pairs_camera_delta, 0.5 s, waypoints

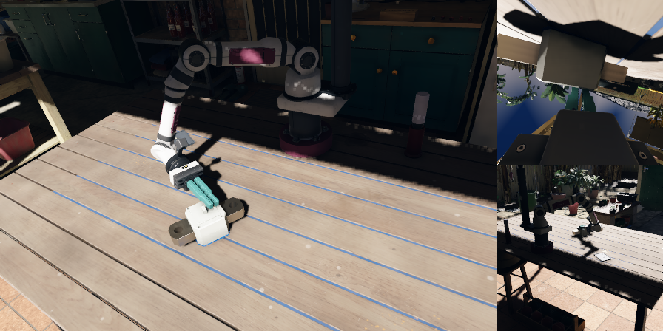R -92 91 876, 62 56 -55, 78 -36 52, 6. Camera 650, -14 -80 -59

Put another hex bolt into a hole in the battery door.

position x=-2 y=-2 z=+1 rotation rx=+0.1 ry=+0.2 rz=-0.3 grip=+12
